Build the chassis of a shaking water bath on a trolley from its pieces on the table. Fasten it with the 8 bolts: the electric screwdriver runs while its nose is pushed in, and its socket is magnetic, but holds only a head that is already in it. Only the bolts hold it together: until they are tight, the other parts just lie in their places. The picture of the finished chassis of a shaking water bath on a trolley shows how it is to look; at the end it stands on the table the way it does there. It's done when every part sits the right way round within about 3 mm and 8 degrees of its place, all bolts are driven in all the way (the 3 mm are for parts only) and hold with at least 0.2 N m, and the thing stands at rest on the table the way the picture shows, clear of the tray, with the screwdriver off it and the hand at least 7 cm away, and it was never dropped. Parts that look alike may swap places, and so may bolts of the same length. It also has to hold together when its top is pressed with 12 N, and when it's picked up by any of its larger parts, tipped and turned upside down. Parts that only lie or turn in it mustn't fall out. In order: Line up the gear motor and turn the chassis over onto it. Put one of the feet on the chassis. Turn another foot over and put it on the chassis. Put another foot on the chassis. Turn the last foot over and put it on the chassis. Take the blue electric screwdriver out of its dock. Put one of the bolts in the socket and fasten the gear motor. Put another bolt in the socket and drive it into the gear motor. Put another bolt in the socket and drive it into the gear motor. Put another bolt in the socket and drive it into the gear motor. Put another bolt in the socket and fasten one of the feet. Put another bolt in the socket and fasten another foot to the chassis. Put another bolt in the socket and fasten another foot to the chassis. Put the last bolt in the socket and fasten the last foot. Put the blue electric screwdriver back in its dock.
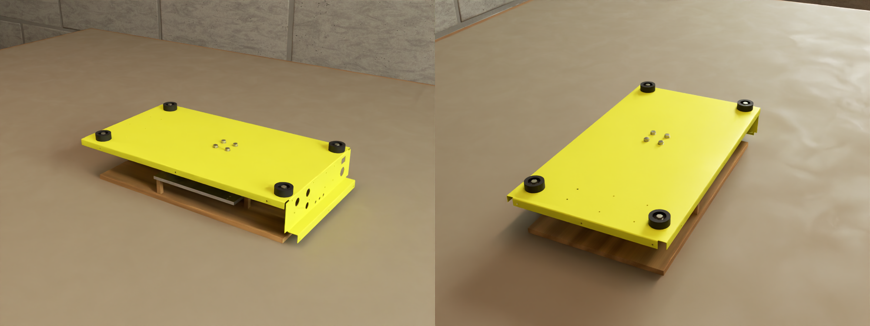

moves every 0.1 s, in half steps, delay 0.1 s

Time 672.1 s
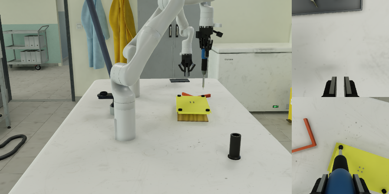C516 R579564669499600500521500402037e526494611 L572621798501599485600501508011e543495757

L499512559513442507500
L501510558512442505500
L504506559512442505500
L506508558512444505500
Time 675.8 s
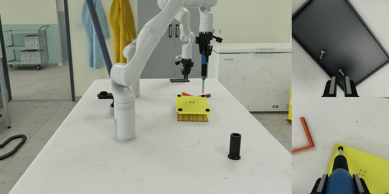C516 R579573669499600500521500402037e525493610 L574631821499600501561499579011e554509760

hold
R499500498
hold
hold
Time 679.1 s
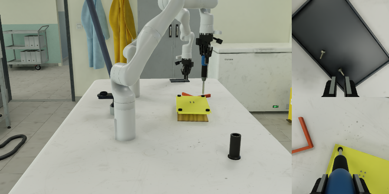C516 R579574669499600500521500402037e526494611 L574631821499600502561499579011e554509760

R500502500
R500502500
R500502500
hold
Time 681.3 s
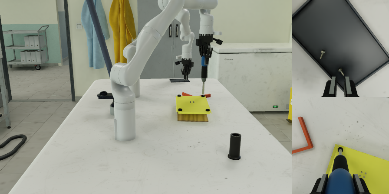C516 R579575669499600500521500402037e525494610 L574631821499600501561499579011e554509760

hold
R500500500
hold
hold
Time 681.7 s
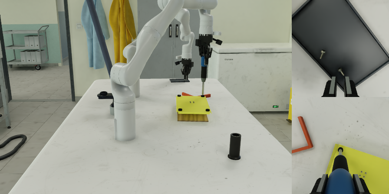C516 R579575669499600500521500402037e525493610 L574631821499600501561499579011e554509760

hold
R498498501
R498500501
hold
R500500500
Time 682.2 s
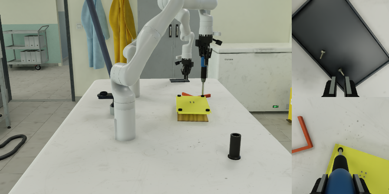C516 R578576669499600500521500402037e525493610 L574631821499600501561499579011e554509760

R500500500
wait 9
R500500500
hold
hold
hold
hold
hold
hold
R501500502
hold
R502500504
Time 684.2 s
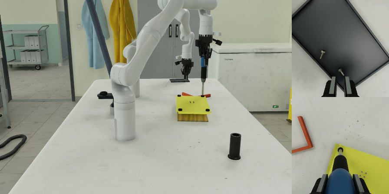C516 R578576669499600499521500402037e526494611 L574631821499600502561499579011e554509760

hold
hold
R503498501
R503496501
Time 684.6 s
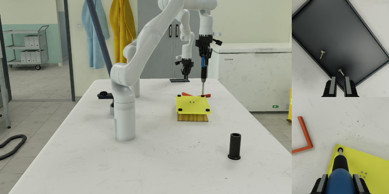C516 R579576669499600499521499402037e526494611 L574631821499600502561499579011e554509760

R502496499
R499496498
hold
hold
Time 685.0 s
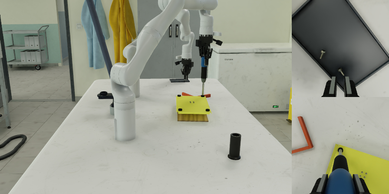C516 R579576669499600500521500402037e526494611 L574631821499600501561499579011e554509760

hold
hold
hold
hold
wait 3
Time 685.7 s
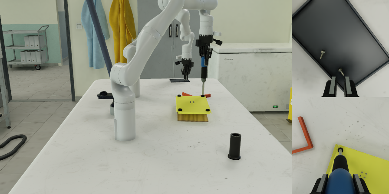C516 R579576669499600500521500402037e526494611 L574631821499600501561499579011e554509760

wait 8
R497498499
R495500498
R495500498
R496500500
R496500500
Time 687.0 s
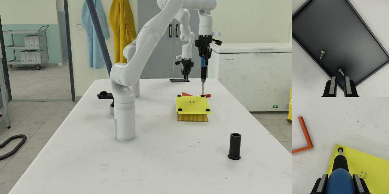C516 R578576669500600500521500402037e525493610 L574631821499600501561499579011e554509760

hold
hold
R502502499
hold
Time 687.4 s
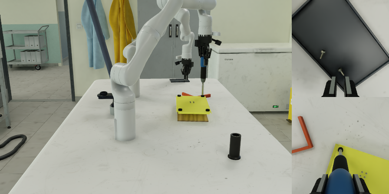C516 R578576669500600500521500402037e524493610 L574631821499600501561499579011e554509760

R504502498
hold
hold
hold
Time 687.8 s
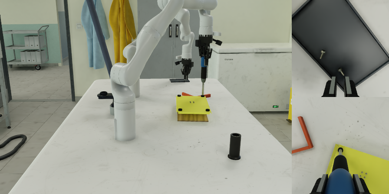C516 R578576669499600500521500402037e525493610 L574631821499600501561499579011e554509760

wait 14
R500506500
R500508500
R499510498
R499510498
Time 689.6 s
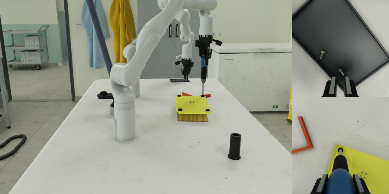C516 R578577669499600500521500402037e525493610 L574631821499600502561499579011e554509760

R499510498
hold
R499512498
R499512498
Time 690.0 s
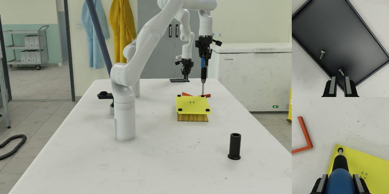C516 R578577669500600500521500402037e525493610 L574631821499600501561499579011e554509760

R499514498
R499514498
hold
R499516498
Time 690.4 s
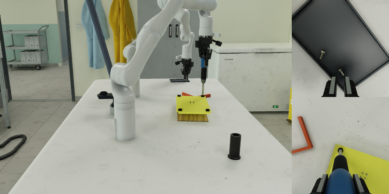C516 R578577669500600500521501402037e525493610 L574631821499600502561499579011e554509760

hold
hold
hold
hold
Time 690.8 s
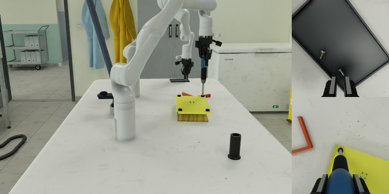C516 R578577669500600500521501402037e525493610 L574631821499600502561499579011e554509760

hold
hold
hold
R499516498
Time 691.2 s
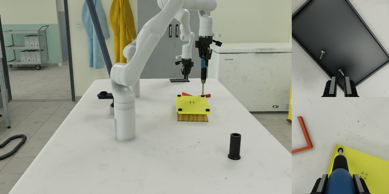C516 R578577669500600500521501402037e525493610 L574631821499600501561499579011e554509760

hold
hold
hold
hold
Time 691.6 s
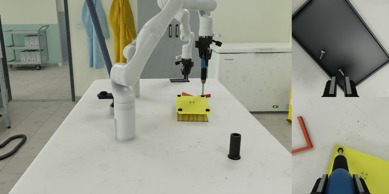C516 R578577669500600500521501402037e525493610 L574631821499600502561499579011e554509760

hold
hold
hold
hold
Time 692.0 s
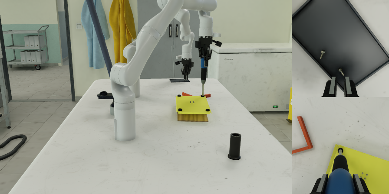C516 R578578669500600500521501402037e525493610 L574631821499600502561499579011e554509760

hold
hold
R499516498
hold
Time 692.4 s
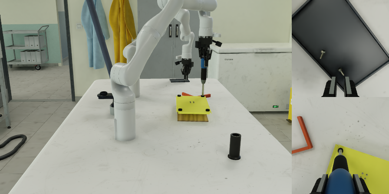C516 R578578669500600500521501402037e525493610 L574631821499600502561499579011e554509760

R499514498
hold
R499516498
R499514498
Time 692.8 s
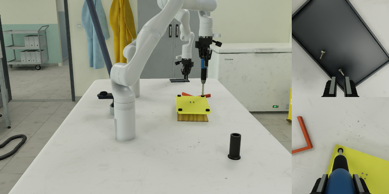C516 R578578669500600500521501402037e525493610 L574631821499600502561499579011e554509760

hold
hold
R499514498
hold
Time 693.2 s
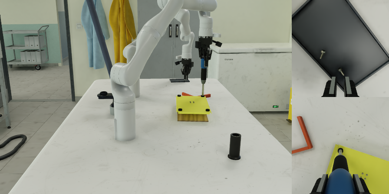C516 R578578669500600500521501402037e525493610 L574631821499600501561499579011e554509760

hold
R499514498
hold
hold
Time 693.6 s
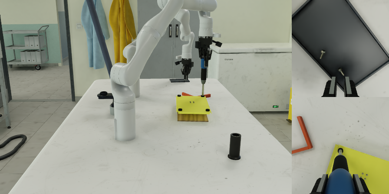C516 R578578669500600500521501402037e525493610 L574631821499600502561499579011e554509760

R499516498
hold
hold
hold
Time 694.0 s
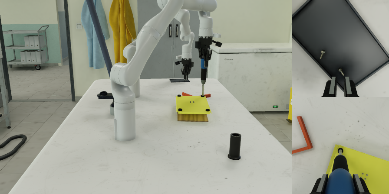C516 R578578669500600500521501402037e525493610 L574631821499600502561499579011e554509760

hold
R499514498
hold
R499516498
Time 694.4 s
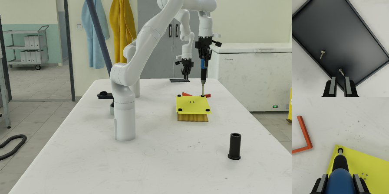C516 R578578669500600500521500402037e525493610 L574631821499600502561499579011e554509760

hold
hold
hold
hold
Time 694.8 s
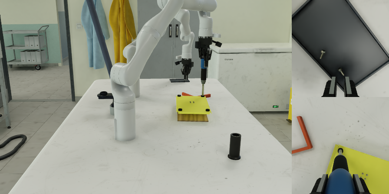C516 R578578669500600500521500402037e525493610 L574631821499600502561499579011e554509760

hold
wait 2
L500500500500500500497
L502500499500496500500
L503496501500492500500
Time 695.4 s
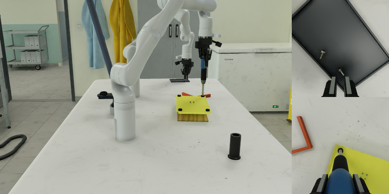C516 R578578669500600500521500402037e525493610 L574631821499600501560499580005e554509759

L501494502500486500500
L500490504500478500500
L502486504500470500500
L503484501500468500500
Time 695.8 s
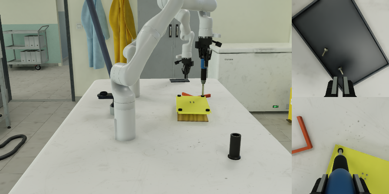C516 R578578669500600500521500402037e525493610 L575629821499600501546499589006e555509758

L501484502500466500500
L502484504500466500500
L500490504500470500500
L502498504500476500500
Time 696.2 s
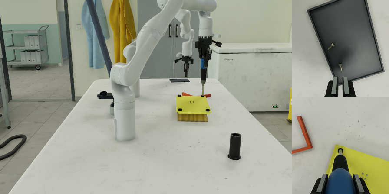C516 R578578669500600500521500402037e525493610 L575625821499600501523499597006e556509756

L499508503498482501500
L501516502498488501500
L499520503500492500500
L501518502
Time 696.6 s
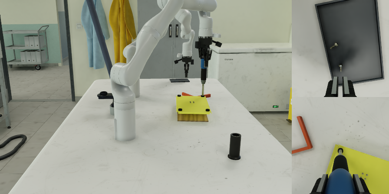C516 R578578669500600500521500402037e525493610 L576628822499600501513499599006e557511757

L500514500
L499512498
hold
hold
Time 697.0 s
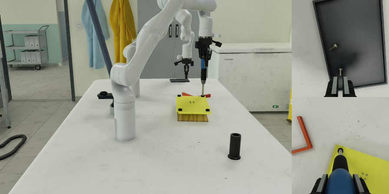C516 R578578669500600500521500402037e525493610 L575631822499600501513499599006e558512758

hold
hold
hold
hold
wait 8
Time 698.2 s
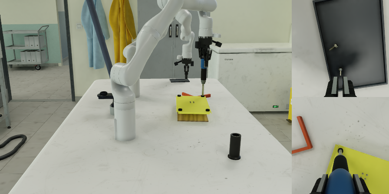C516 R578578669500600500521500402037e525493610 L575630822499600501513499599006e558512758

hold
hold
hold
hold
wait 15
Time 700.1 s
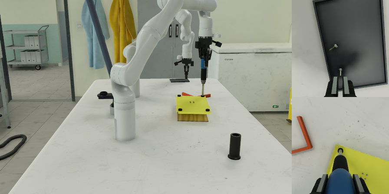C516 R578578669500600500521500402037e525493610 L575631822499600501513499599006e558512758

hold
hold
hold
hold
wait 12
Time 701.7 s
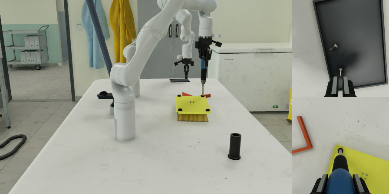C516 R578578669500600500521500402037e525493610 L575631822499600501513499599006e558512758

hold
hold
hold
L500502500
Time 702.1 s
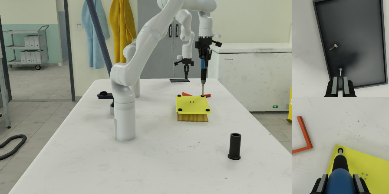C516 R578578669500600500521500402037e525493610 L575631822499600501513499599006e558512758

L500506500
L500512500
L500514500
L498512501
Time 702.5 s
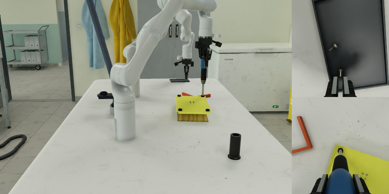C516 R578578669500600500521500402037e525493610 L576632822499600501513499599006e558513758

L498510501
L496506500
L494504501
L492504502
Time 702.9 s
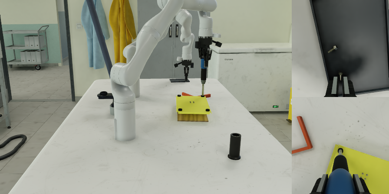C516 R578578669500600500521500402037e525493610 L575634822499600501513499599006e558514759

L494504501
L497504499
L500504500
L500506500
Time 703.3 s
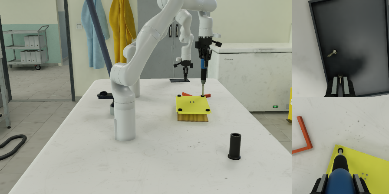C516 R578578669500600500521500402037e525493610 L574634822499600501513499599006e558514759

hold
L500506500500500500495
hold
hold
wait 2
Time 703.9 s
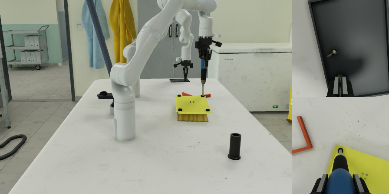C516 R578578669500600500521500402037e525493610 L574634822499600501513499599002e558514759

hold
L499504498
L499500498
L498492496498502501500
L498482492498506501500
L496474484498518501500
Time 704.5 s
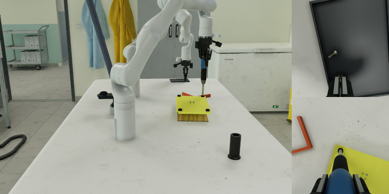C516 R578578669500600500521500402037e525493610 L574634822499600500514500599002e557513758

L487478466496532500500
L479484452493544499500
L475488443490554498500e450444508
L474488437490560498500e432434524
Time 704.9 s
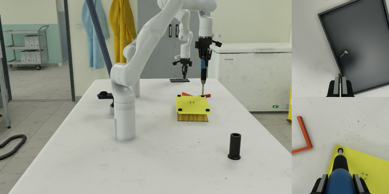C516 R578578669500600500521500402037e525493610 L570629814499600497540503592002e551503758

L475488434489562497500e434442521
L479488430488562495500
L478492432488560495500
L478492432489560492500
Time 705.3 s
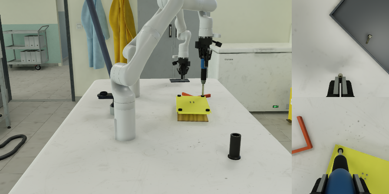C516 R578578669500600500521500402037e525493610 L564627800498599489577508563002e540493760

L478494432488560490500
L480494431488560490500
L482494431488560490500
L486492430489560488500
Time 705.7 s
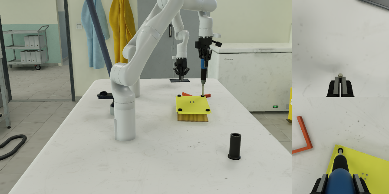C516 R578578669500600500521500402037e525493610 L559626786498598482597506522002e532487760

L483494432489558488500
L484492430486558487500
L485492429487558484500
L489492427486558482500
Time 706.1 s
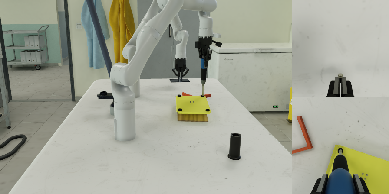C516 R578578669500600500521500402037e525493610 L556624772498597474597496477002e526483760

L488492425486556482500
L487490428488556481500
L491492430487556480500
L492494429487556480500
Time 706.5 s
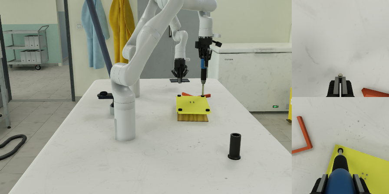C516 R578578669500600500521500402037e525493610 L554623756498594466577480439002e521481761

L491492430486556478500
L490492429487556475500
L490492429487556475500
L492492428486556473500
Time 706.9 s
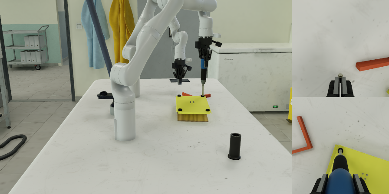C516 R578578669500600500521500402037e525493610 L553622741498591458540463416002e518480763

L497492429486556473500e488508529
L497492429485554472500
L500490430485552472500
L497490429485552472500
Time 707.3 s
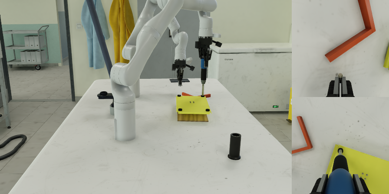C516 R578578669500600500521500402037e525493610 L552620725497587451494451413002e516482769

L500492430486550469500
L499492428485550467500
L500492426485550467500
L503490424485550467500
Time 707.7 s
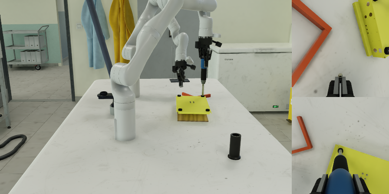C516 R578578669500600500521500402037e525493610 L553618709496583444450449430002e518486774

L505488423484550465500
L506488425486548464500
L506490429485548463500
L508492428485548463500
